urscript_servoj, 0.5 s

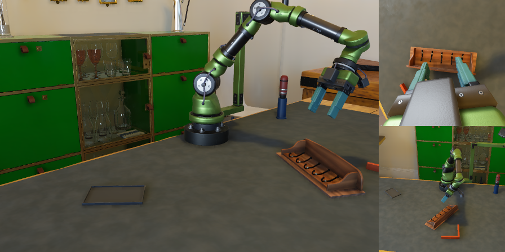R joints -31 33 -20 80 -46 100 90, 434 36 185, -13 -48 -86, -97 26 0, 62. Camera 920 -933 443, -71 65 -29, 68 74 0
servoj([-0.5363, 0.5792, -0.3574, 1.4025, -0.8096, 1.7421, 1.5709])
rq_move(86)

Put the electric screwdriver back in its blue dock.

halt
